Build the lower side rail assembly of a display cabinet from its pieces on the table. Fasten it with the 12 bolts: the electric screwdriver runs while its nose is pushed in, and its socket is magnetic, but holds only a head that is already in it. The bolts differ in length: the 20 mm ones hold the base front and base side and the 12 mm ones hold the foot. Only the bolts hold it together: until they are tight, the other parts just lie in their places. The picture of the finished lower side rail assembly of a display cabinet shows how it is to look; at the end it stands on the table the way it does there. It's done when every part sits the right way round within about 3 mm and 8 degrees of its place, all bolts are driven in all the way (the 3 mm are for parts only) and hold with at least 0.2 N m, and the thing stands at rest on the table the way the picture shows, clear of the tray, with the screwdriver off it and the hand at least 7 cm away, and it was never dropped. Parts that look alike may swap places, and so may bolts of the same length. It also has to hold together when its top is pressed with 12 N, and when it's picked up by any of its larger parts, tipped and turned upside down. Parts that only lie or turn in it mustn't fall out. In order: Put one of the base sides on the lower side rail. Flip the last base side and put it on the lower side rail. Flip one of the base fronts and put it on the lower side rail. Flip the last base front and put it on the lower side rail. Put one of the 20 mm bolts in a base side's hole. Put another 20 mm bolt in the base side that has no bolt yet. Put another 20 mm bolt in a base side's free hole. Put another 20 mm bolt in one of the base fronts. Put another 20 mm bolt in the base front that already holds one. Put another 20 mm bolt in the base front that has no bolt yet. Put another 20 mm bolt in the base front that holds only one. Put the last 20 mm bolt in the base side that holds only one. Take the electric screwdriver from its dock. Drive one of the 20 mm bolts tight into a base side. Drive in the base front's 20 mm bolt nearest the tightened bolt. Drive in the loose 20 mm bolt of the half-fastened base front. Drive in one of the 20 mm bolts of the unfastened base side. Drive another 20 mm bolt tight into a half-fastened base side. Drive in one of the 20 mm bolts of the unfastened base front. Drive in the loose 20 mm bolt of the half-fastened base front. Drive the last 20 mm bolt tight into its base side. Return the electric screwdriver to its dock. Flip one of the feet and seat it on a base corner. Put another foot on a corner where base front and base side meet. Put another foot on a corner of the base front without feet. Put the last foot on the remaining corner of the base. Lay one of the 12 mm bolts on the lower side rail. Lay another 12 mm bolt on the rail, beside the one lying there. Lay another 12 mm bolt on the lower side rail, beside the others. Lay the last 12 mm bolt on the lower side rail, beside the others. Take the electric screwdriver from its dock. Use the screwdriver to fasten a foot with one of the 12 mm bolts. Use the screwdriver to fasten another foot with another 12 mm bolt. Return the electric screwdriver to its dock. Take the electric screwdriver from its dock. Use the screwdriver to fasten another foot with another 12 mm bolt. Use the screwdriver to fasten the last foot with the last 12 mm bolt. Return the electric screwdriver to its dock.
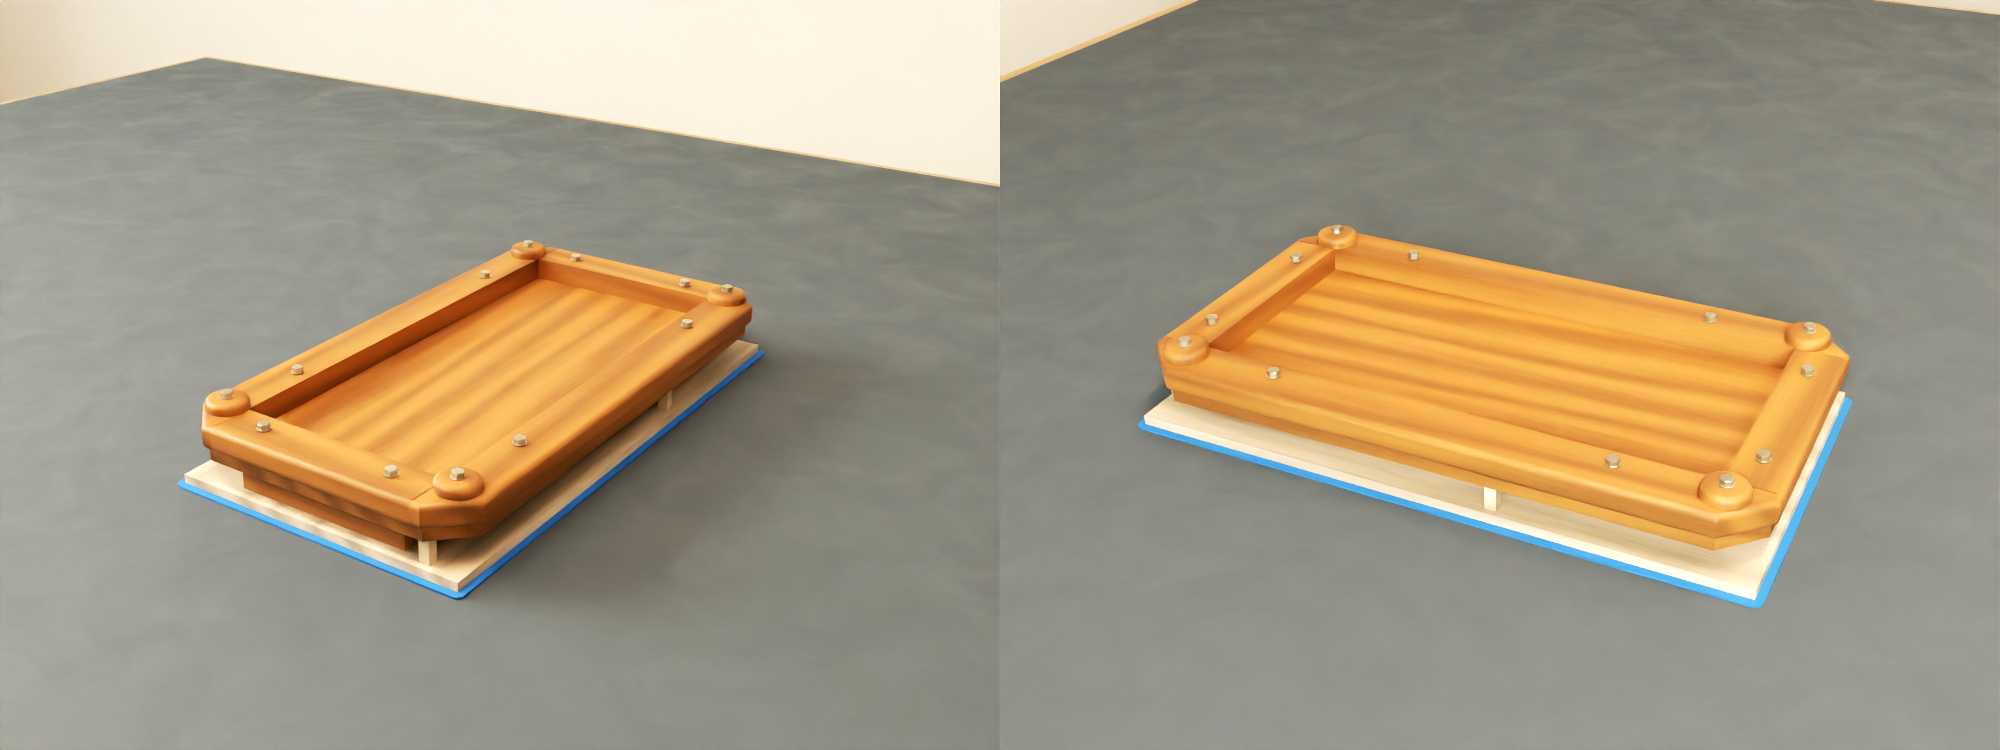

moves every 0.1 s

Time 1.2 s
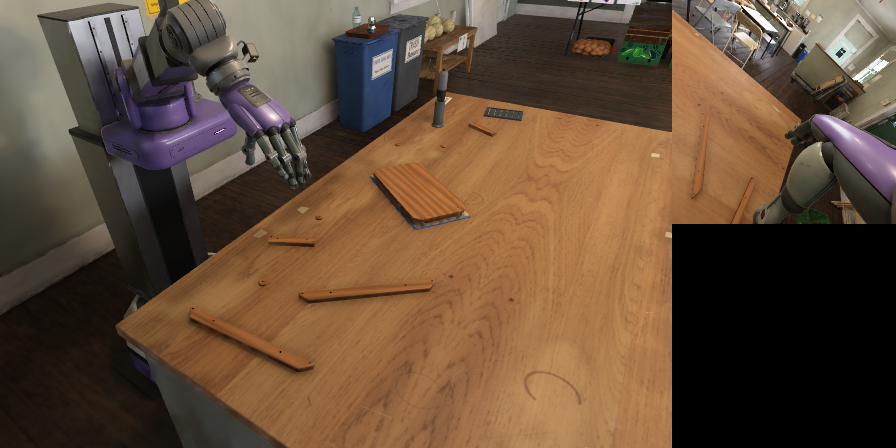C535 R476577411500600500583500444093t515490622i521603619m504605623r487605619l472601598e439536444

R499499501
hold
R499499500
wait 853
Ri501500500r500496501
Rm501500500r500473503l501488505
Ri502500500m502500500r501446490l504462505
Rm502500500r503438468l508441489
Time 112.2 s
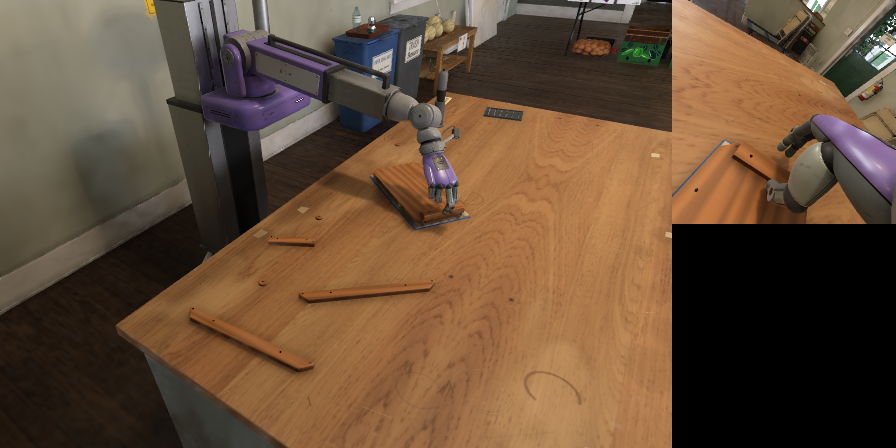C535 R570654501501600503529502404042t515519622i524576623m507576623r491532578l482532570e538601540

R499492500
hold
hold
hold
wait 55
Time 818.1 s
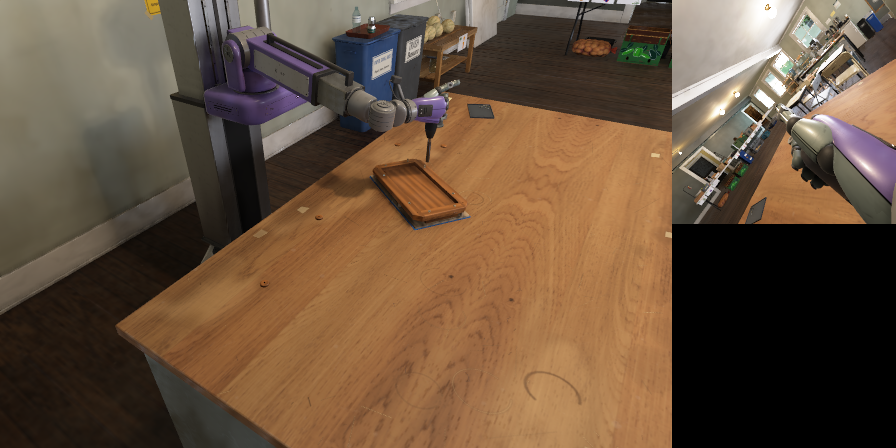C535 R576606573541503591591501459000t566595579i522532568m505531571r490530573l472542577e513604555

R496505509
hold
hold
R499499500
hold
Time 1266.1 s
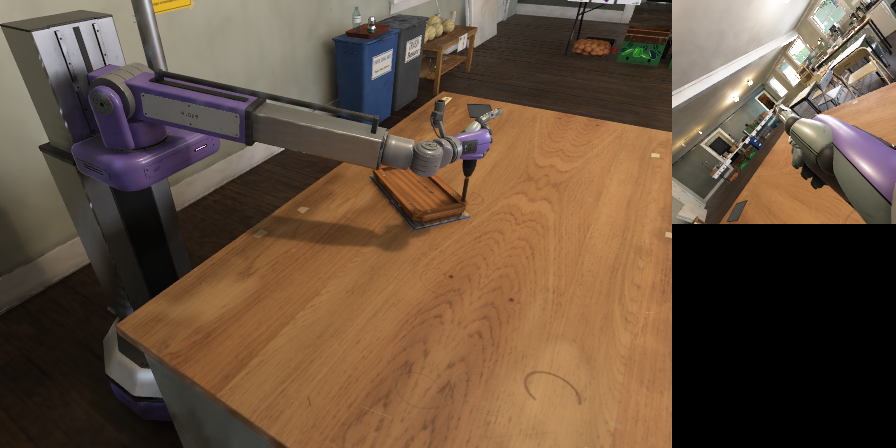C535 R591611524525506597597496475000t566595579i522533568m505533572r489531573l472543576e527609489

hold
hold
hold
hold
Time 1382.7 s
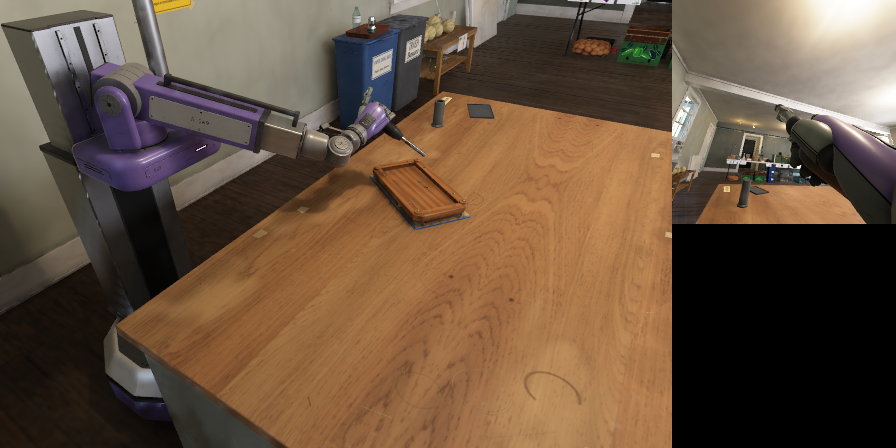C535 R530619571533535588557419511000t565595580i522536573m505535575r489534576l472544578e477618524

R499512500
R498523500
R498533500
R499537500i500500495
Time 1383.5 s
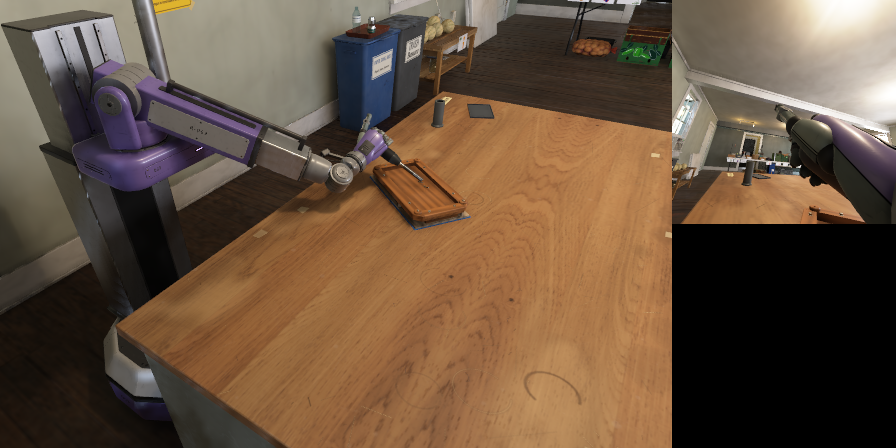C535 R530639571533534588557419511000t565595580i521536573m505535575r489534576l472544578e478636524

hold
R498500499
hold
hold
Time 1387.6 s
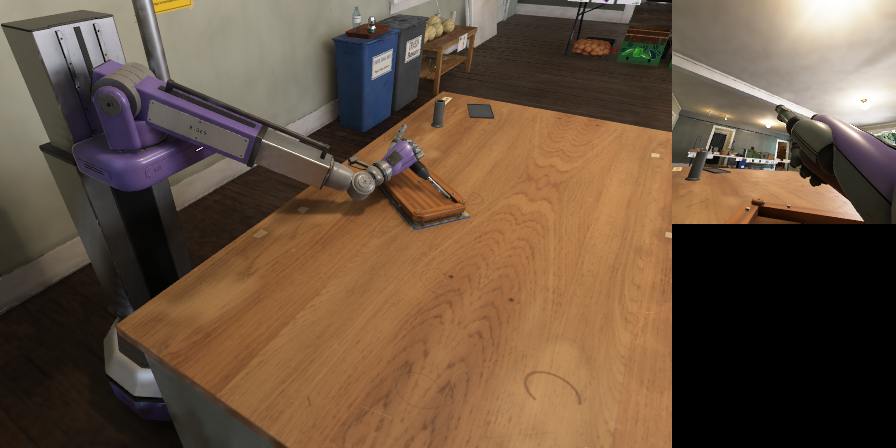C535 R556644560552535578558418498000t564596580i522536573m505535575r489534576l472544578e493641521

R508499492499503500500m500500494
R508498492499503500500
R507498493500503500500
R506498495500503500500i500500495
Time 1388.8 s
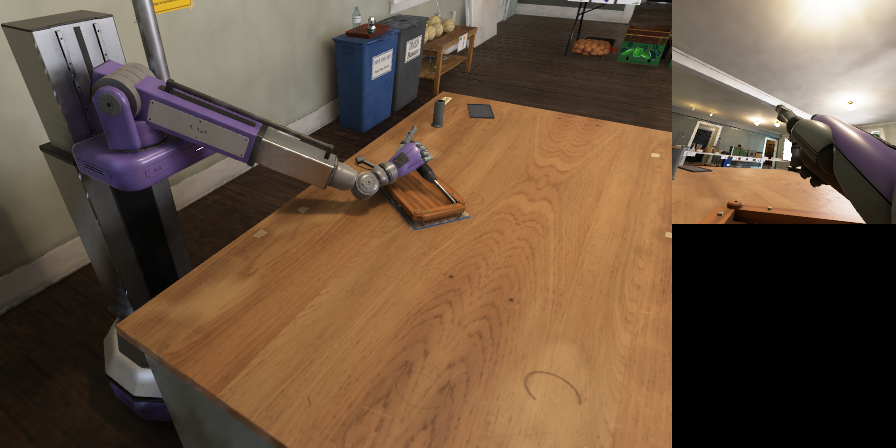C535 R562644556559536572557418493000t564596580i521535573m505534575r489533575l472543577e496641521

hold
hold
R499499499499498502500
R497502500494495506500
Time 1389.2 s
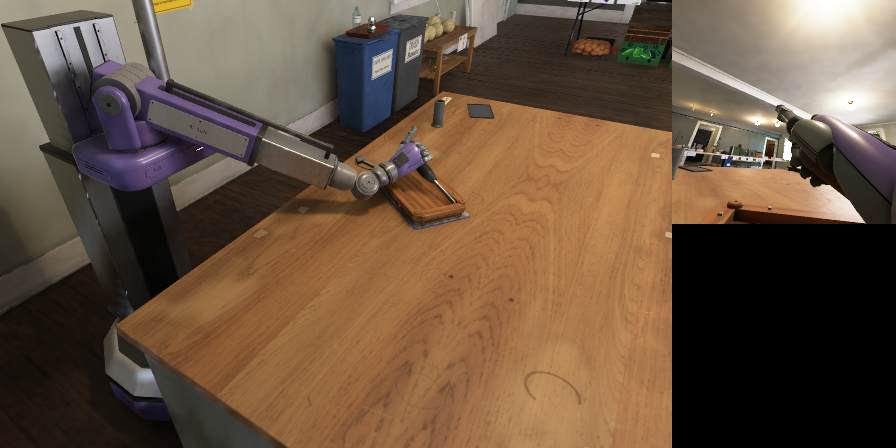C535 R562644556558536573558419494000t564596580i521535573m505534575r489533575l472543577e496640520

R496504500490492511500
R495505499488491513500
R494505498488490514500
R494504498488490514500
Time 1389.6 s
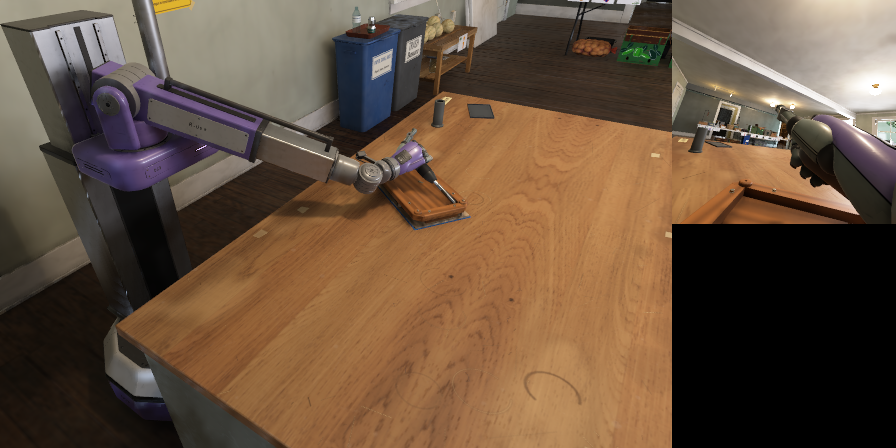C535 R560647556543555572570429512000t564596580i521535573m505534575r489533575l472543577e497633517

R493504498488490514500
R493504497487490513500
R493504497487490513500
R493502497487490514500
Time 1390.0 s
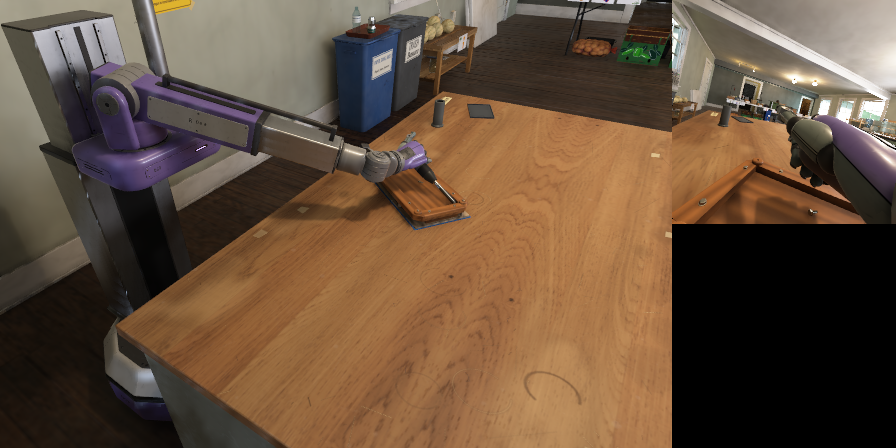C535 R556651555522573565578447532000t564596580i521535573m505534575r489533575l472543577e502624514

R493502496488491514500
R493502495488491514500
R493501496487491513500
R493501496487490513500
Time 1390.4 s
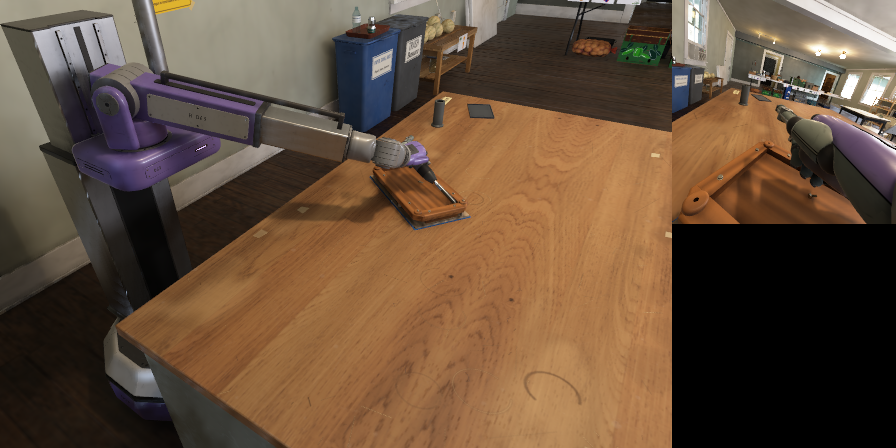C535 R553653554500585553582469549000t564596580i521535573m505534575r489533575l472543577e508615514

R493500495488490513500
R493499494488490514500
R494499494488491514500
R494499495488491513500
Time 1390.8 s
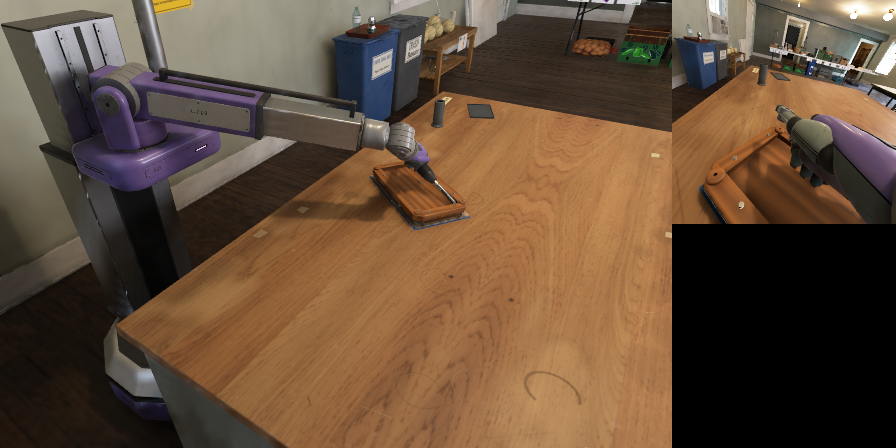C535 R550654551478590538578493562000t564596580i521535573m505534575r489533575l472543577e516608515

R493499494488490513500
R494498494488490514500
R495497495489492512500
hold
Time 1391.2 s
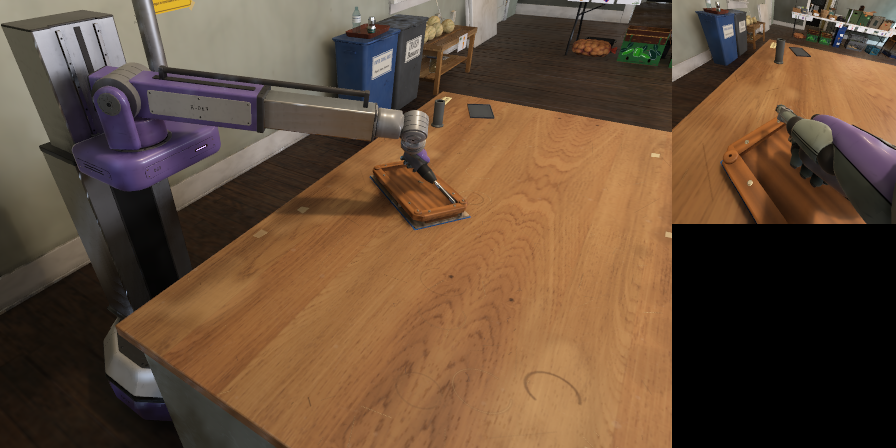C535 R547654549460589521570515570000t564596580i521535573m505534575r489533575l472543577e525603519

R499497499498497502500
hold
hold
hold
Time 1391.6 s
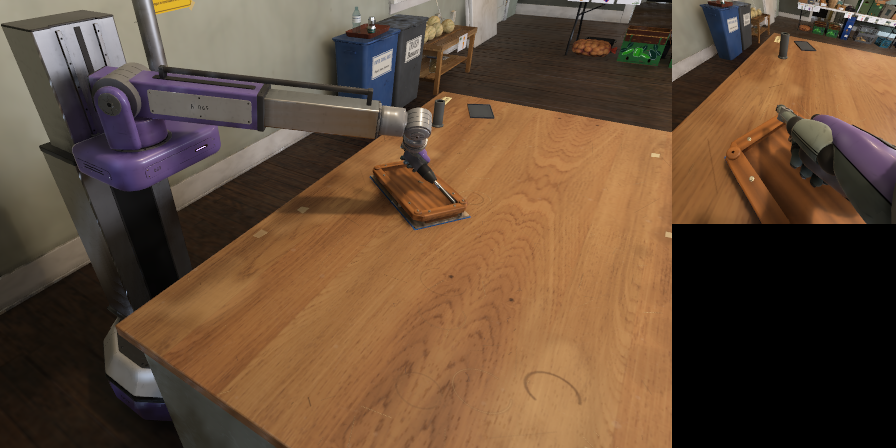C535 R546654548456588517567520571000t564596580i521535573m505534575r489533575l472543577e527603519

hold
R500497499
hold
R500496499
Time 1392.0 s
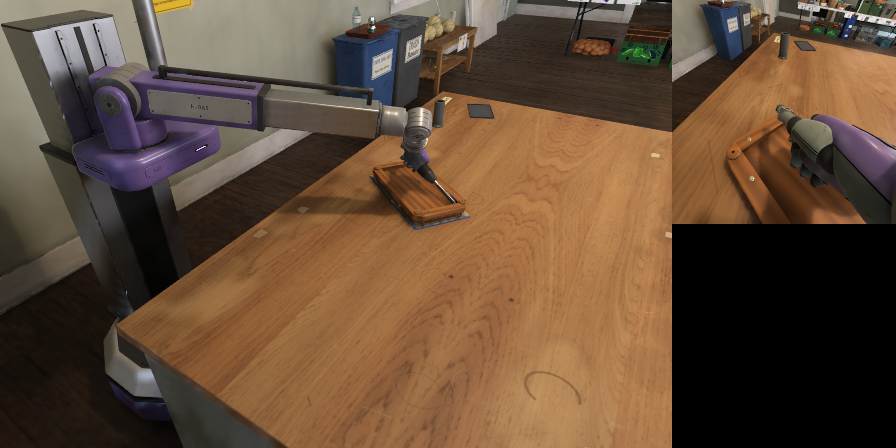C535 R546654548456588517567520571000t564596580i521535573m505534575r489533575l472543577e527602519

R500495499
R500495498i500500495
R500495498
hold
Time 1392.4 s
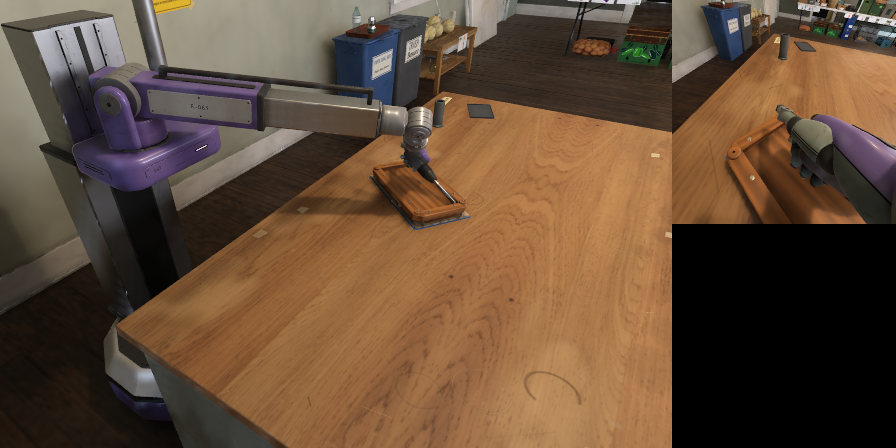C535 R546653548455588517567520571000t564596580i521535572m505534575r489533575l472544577e527602518

R500496499r500499495
hold
R500497499
hold
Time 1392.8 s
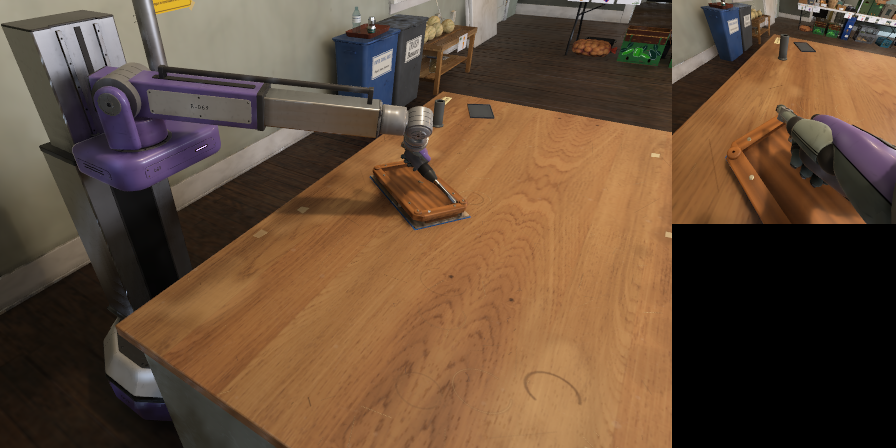C535 R546652547455588517567520571000t564596580i521535572m505534575r489533575l472544577e527601518

hold
hold
hold
hold
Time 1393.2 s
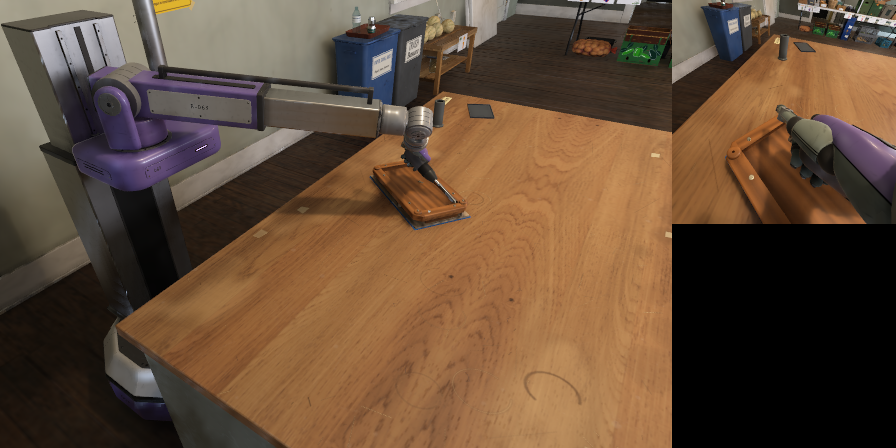C535 R546652547456588517567520571000t564596580i521535572m505534575r489533575l472544577e527601518

R499497501
R497496502
R495495504
R493493504
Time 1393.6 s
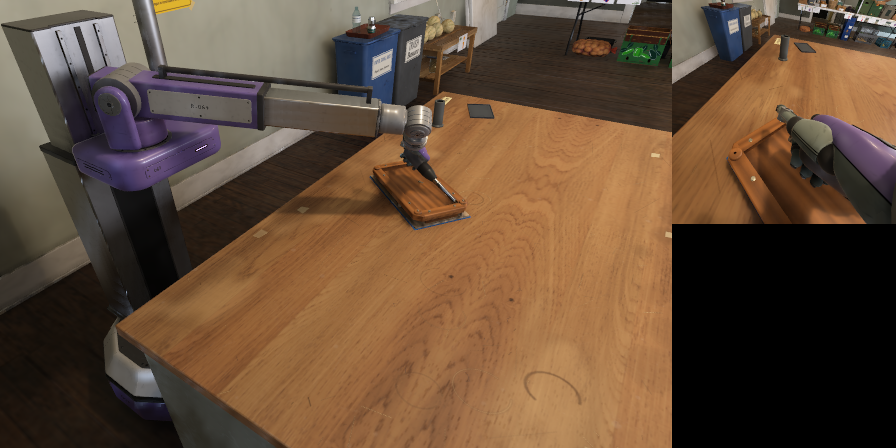C535 R545652548456588517567520571000t564596580i521535572m505534575r489533575l472544577e526601519

R491491504
R489488504
R490489503
R494492502
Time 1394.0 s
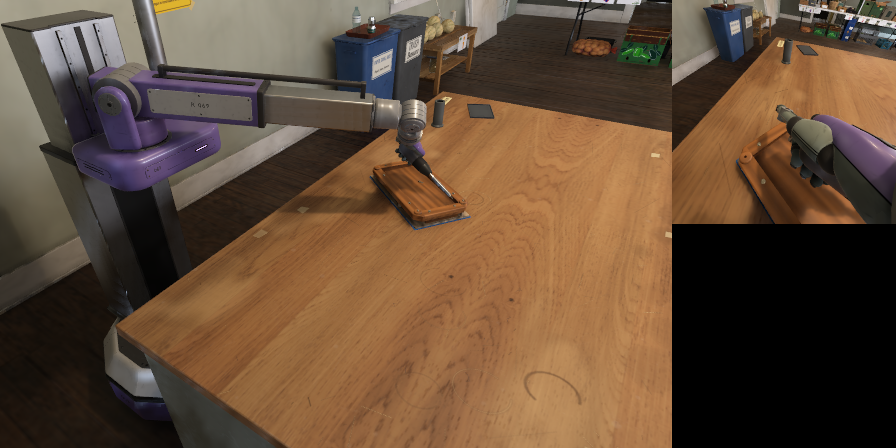C535 R542648550456588517567520572000t564596580i521535572m505534575r489533575l472544577e522598520

hold
hold
R499498499
hold
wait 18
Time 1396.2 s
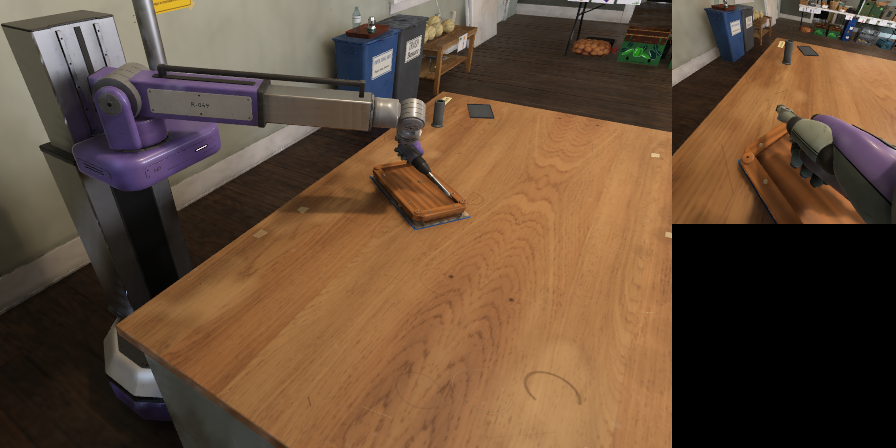C535 R541648550456588517567520572000t564596580i521535572m505534575r489533575l472544577e522598520

hold
hold
hold
hold
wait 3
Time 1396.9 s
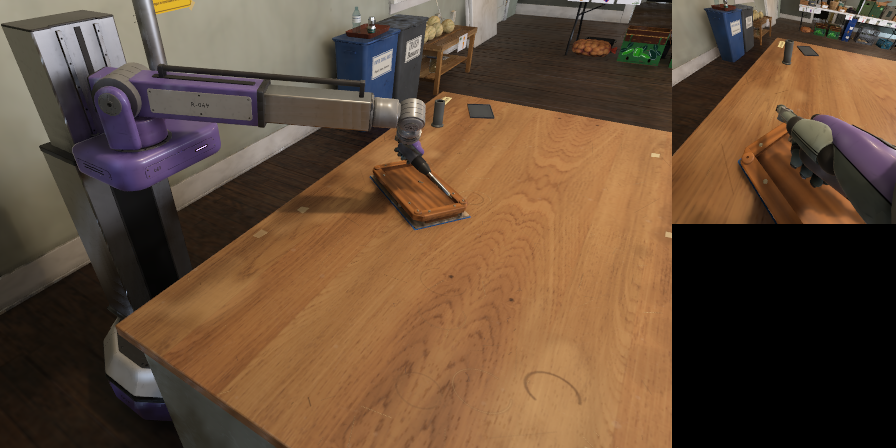C535 R541648550456588517567520572000t564596580i521535572m505534575r489533575l472544577e522598520

hold
hold
hold
hold
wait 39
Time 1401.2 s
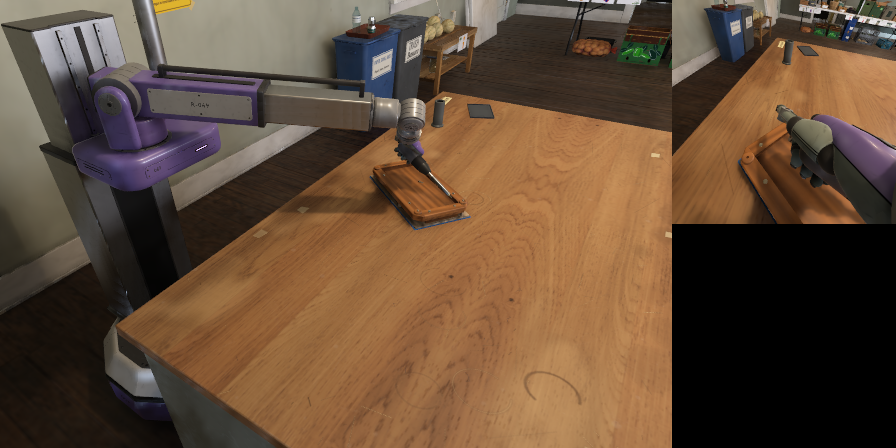C535 R541648550456588517567520572000t564596580i521535572m505534575r489533575l472544577e522598520

hold
hold
hold
hold
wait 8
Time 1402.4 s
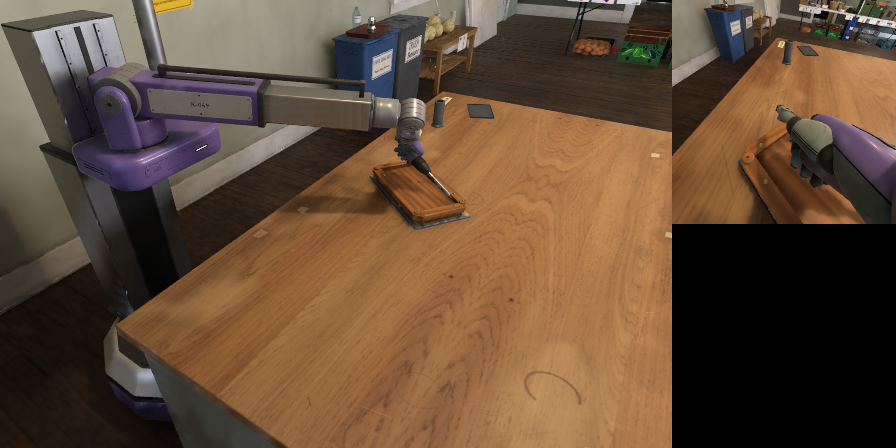C535 R542648550456588517567520572000t564596580i521535572m505534575r489533575l472544577e522598520

hold
hold
hold
hold
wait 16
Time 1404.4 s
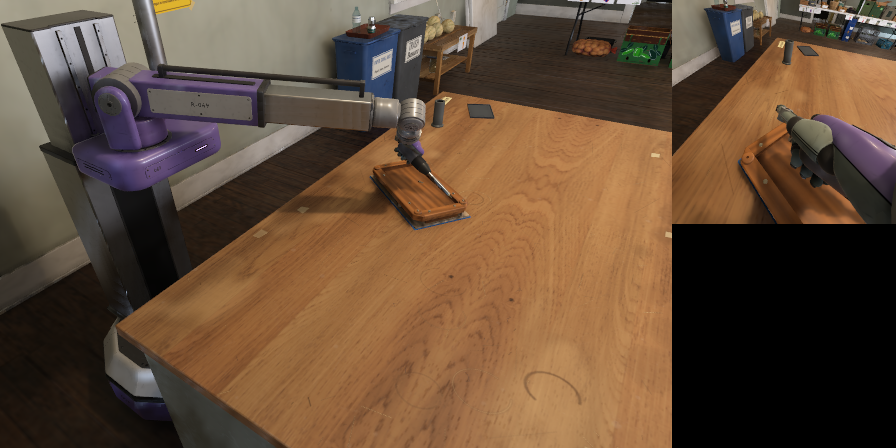C535 R541648550456588517567520572000t564596580i521535572m505534575r489533575l472544577e522598520

hold
hold
hold
hold
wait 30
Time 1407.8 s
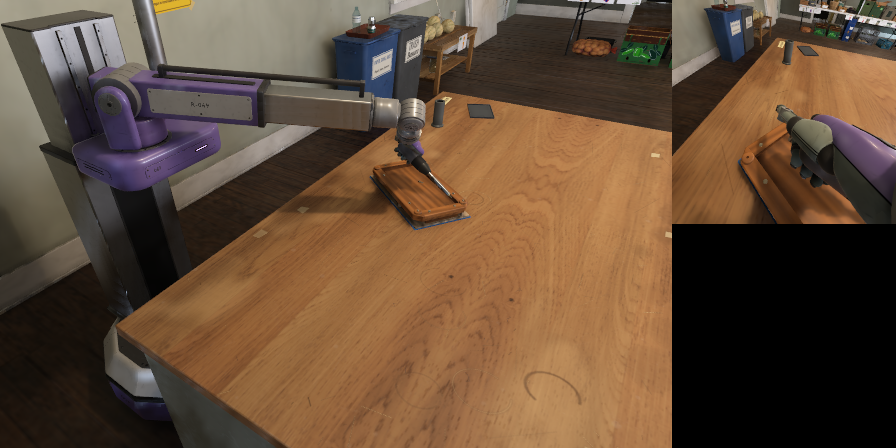C535 R541648550456588517567520572000t564596580i521535572m505534575r489533575l472544577e522598520

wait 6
R499494503500501498500
R500485509503503498500
R502476519508506498500
R505470530513510498500
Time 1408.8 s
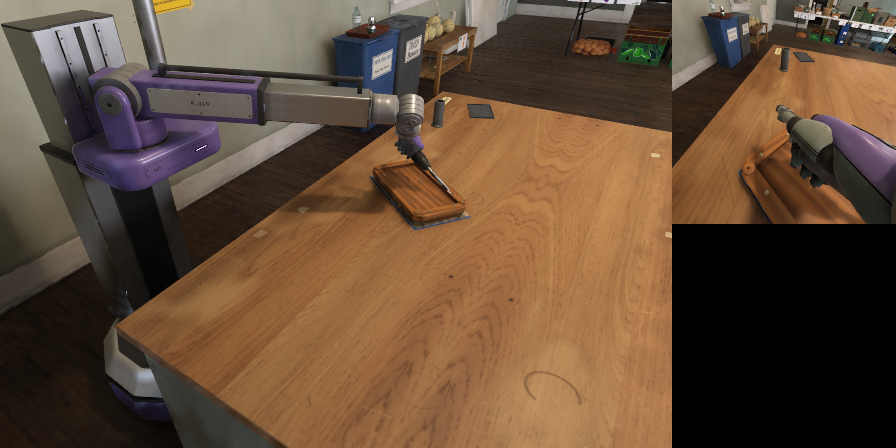C535 R542643554458587524570515570000t564596580i521535572m505534575r489533575l472544577e521595522

R507468537517513498500
R509468539520515500500
R510467538522516501500
R512465536524517503500
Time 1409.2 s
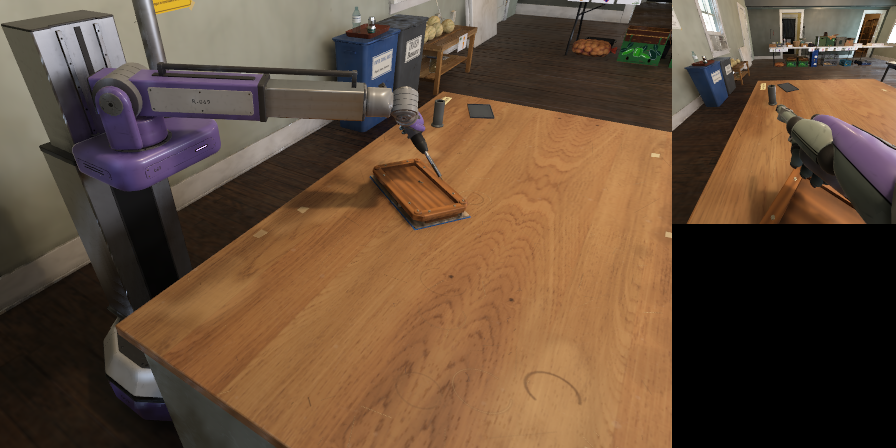C535 R546630571465577553582499557000t564596580i521535572m505534575r489533575l472543577e518593526

R513462533526517505500
R516462527528517507500i500500495
R518464522528517509500
R520467517529517511500
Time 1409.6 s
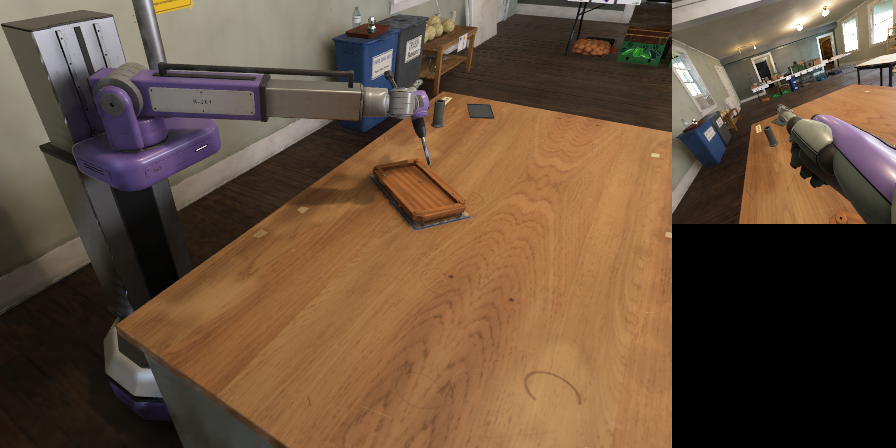C535 R554615583474547584594491534000t564596580i521535572m505534575r489532574l472543577e516595530

R520471512528516512500m501500494
R519475506526514512500
R515483501521511511500r500500495
R509495499514508507500m500500494
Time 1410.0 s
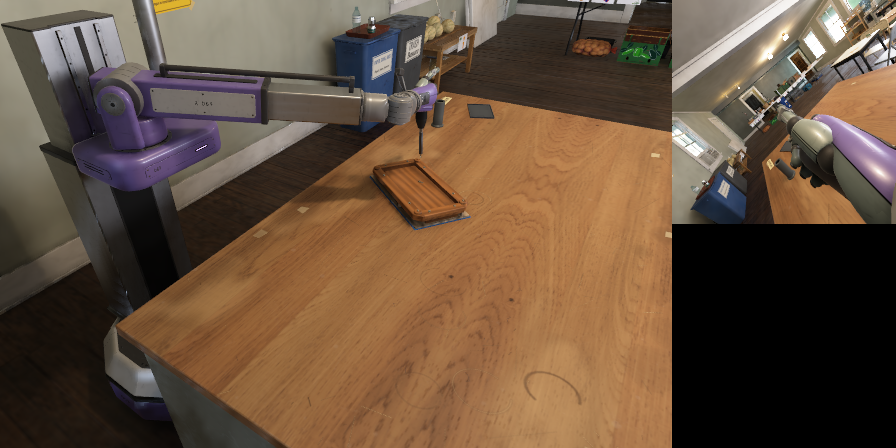C535 R561604587486514598599498515000t564596580i521535572m505534574r489532574l472543577e516600533

R504504500507504503500
hold
R499500500500501501500
hold
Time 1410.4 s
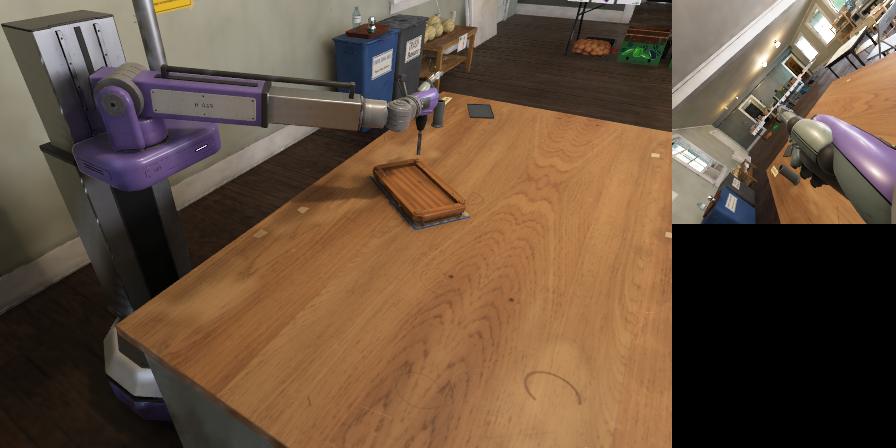C535 R563605587490503599600502510000t564596580i521535572m505533574r489532574l472543577e515603534

hold
hold
hold
hold
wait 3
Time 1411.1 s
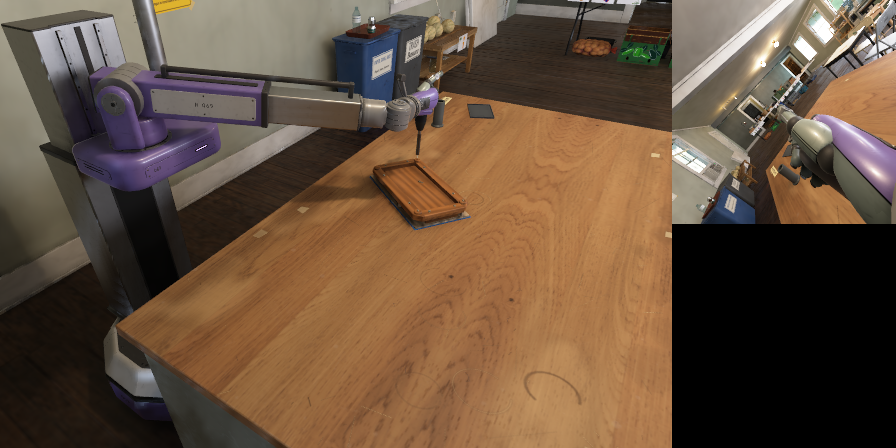C535 R563605587491503599600502509000t564596580i521535572m505533574r489532574l472543577e515603534

hold
hold
hold
hold
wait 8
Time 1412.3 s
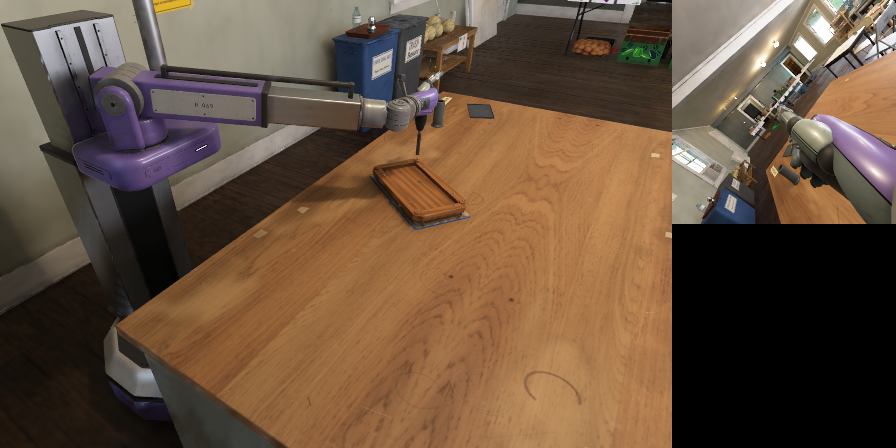C535 R563605587491503599600502509000t564596580i521535572m505533574r489532574l472543577e515603534

hold
hold
hold
hold
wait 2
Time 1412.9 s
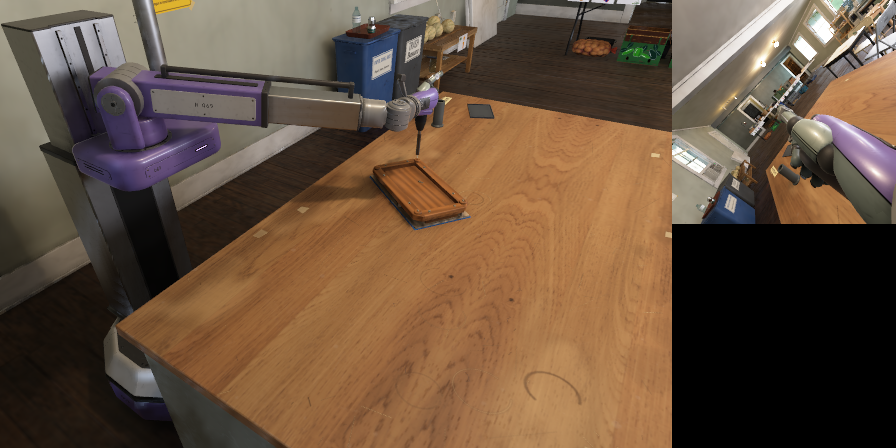C535 R563605587491503599600502509000t564596580i521535572m505533574r489532574l472543577e515603534

hold
hold
hold
hold
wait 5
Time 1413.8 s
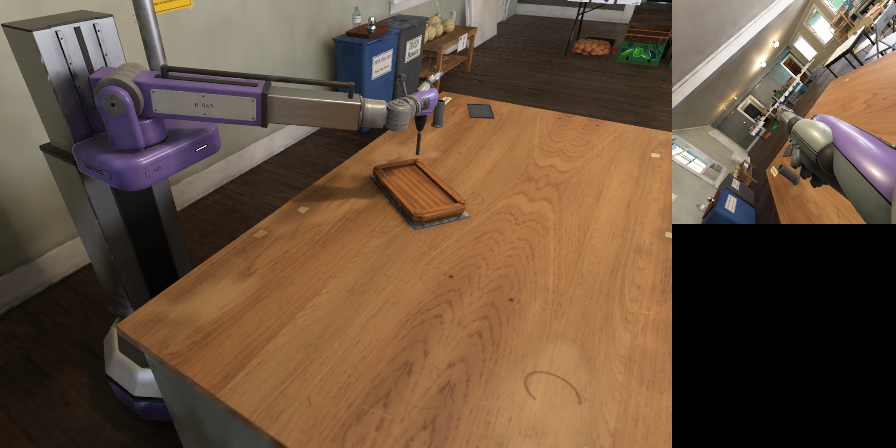C535 R563605587491503599600502509000t564596580i521535572m505533574r489532574l472543577e515603534

hold
hold
hold
hold
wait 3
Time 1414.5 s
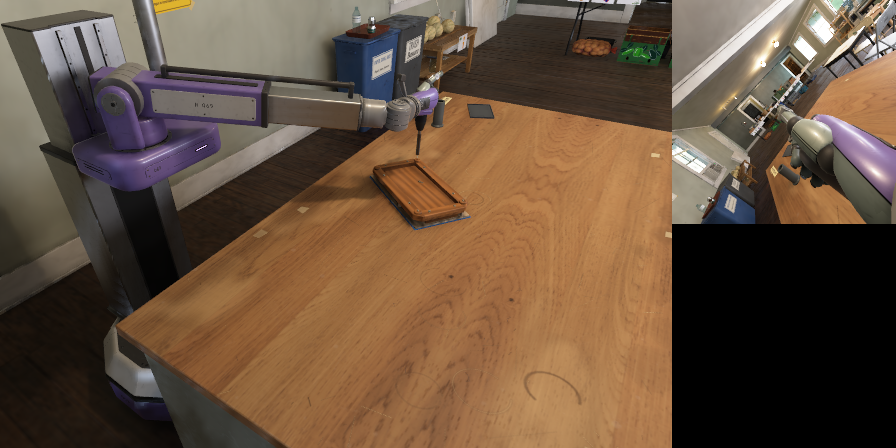C535 R563605587491503599600502509000t564596580i521535572m505533574r489532574l472543577e515603534

hold
hold
hold
hold
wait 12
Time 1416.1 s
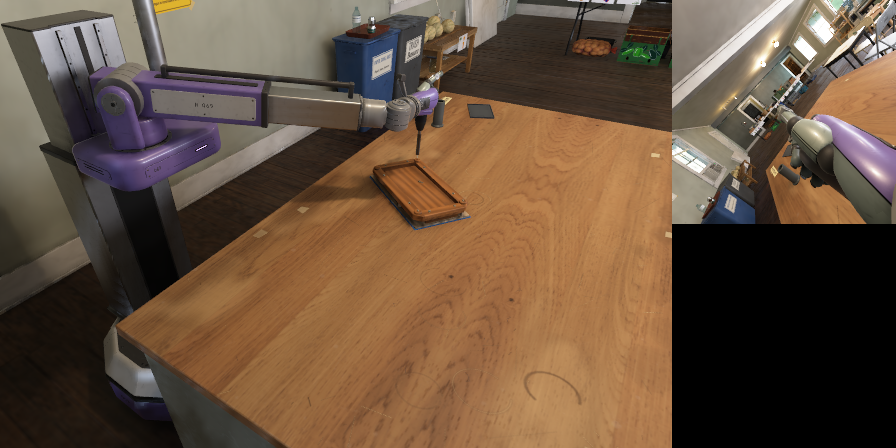C535 R563605587491503599600502509000t564596580i521535572m505533574r489532574l472543577e515603534

hold
hold
hold
hold
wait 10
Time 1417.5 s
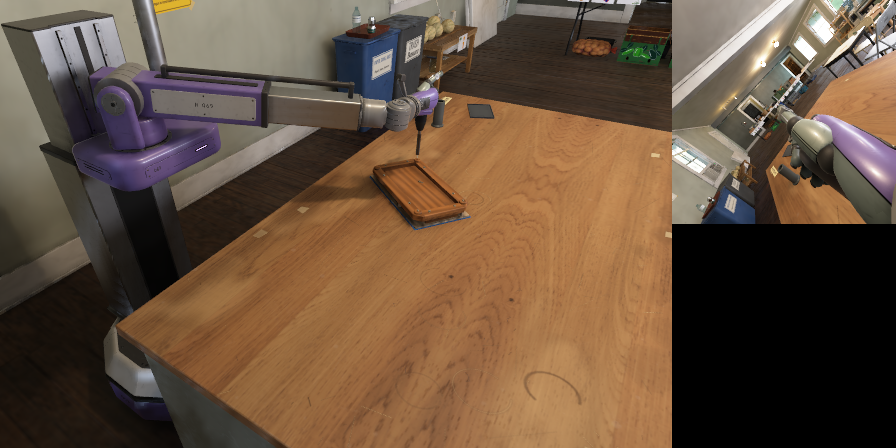C535 R563605587491503599600502509000t564596580i521535572m505533574r489532574l472543577e515603534

hold
hold
hold
hold
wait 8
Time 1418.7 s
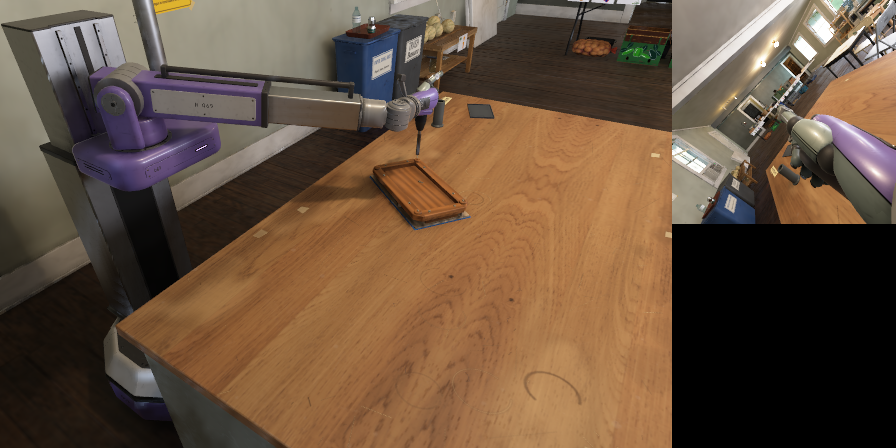C535 R563605587491503599600502509000t564596580i521535572m505533574r489532574l472543577e515603534

hold
hold
hold
hold
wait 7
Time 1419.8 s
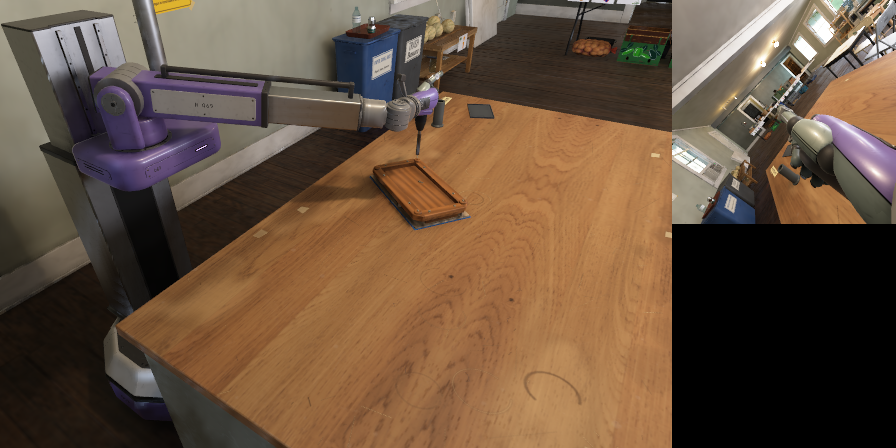C535 R563605587491503599600502509000t564596580i521535572m505533574r489532574l472543577e515603534

R499499500
R500501502
R500502503
R499501502
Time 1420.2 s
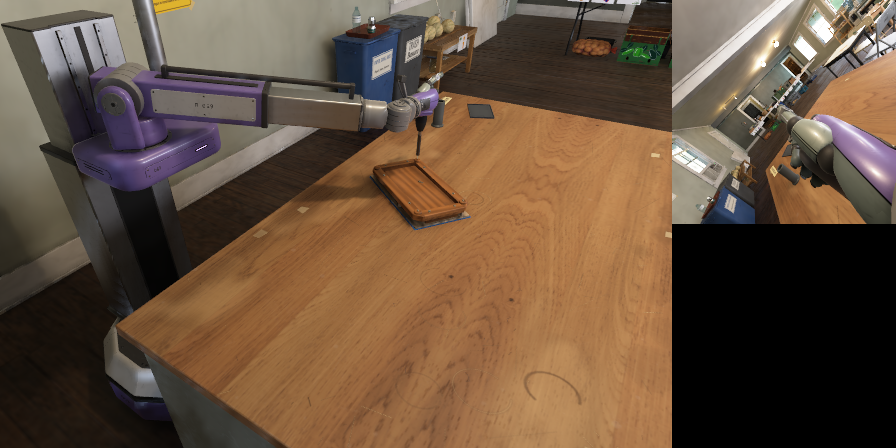C535 R564606588491504599600502509000t564596580i521535572m505533574r489532574l472543577e516604535

R498500501
R498500500
hold
R499499499
R499499499
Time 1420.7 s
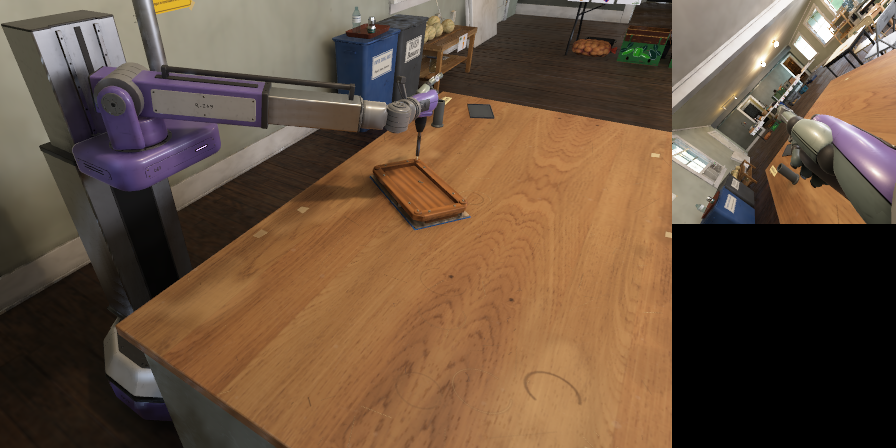C535 R564607588491503599600502509000t564596580i521535572m505533574r489532574l472543577e516605535

hold
R499499500
R499499500
hold
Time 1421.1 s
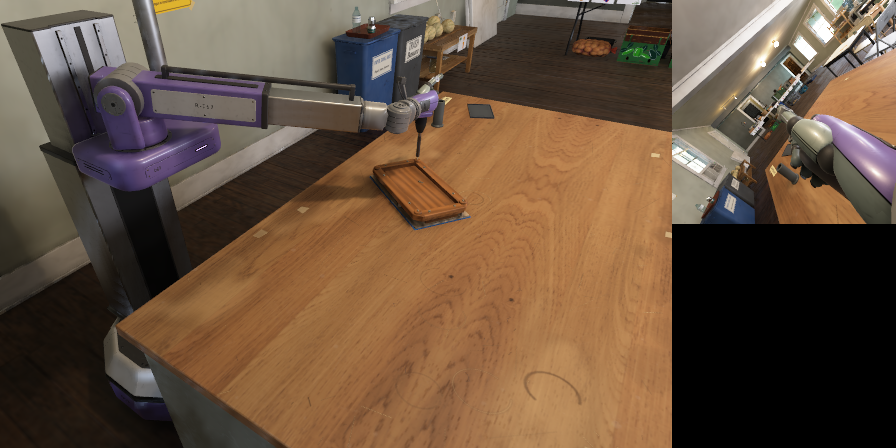C535 R564607588491503599600502509000t564596580i521535572m505533574r489532574l472543577e516605535

R498499500
hold
hold
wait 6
R499498498500499500500
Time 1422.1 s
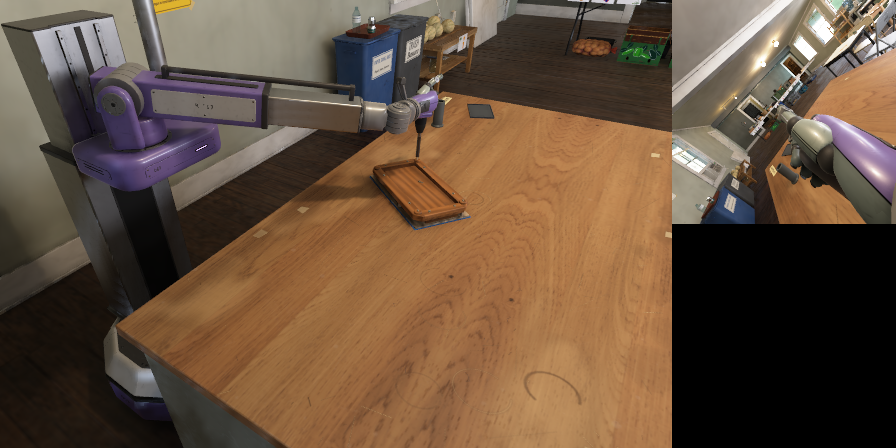C535 R564608588491504599600502509000t564596580i521535572m505533574r489532574l472543577e516605535

R499498497501499500500
R499498497
R498498498500500499500
hold
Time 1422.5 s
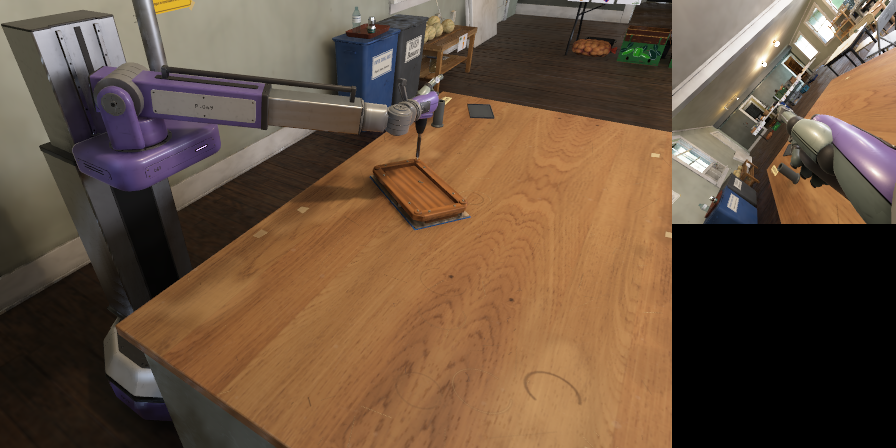C535 R564607588490502599599502510000t564596580i521535572m505533574r489532574l472543577e516606534

hold
hold
hold
hold
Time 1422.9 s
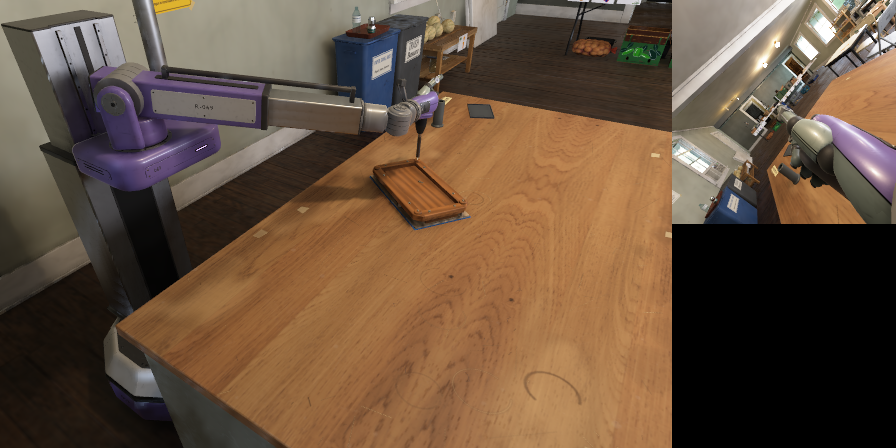C535 R564607587490502599599502510000t564596580i521535572m505533574r489532574l472543577e516606534

hold
R499499500
R498500500
R498500501
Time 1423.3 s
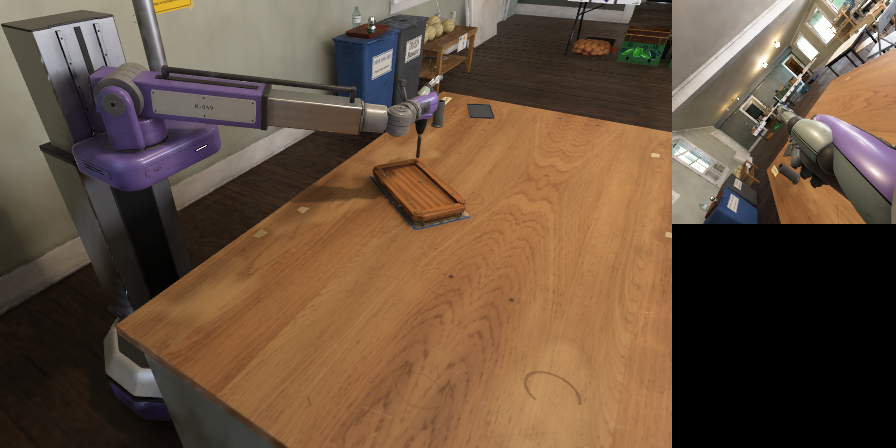C535 R564608588490502599599502510000t564596580i521535572m505533574r489532574l472543577e516606534

hold
R499499500
R500499500
R499499501
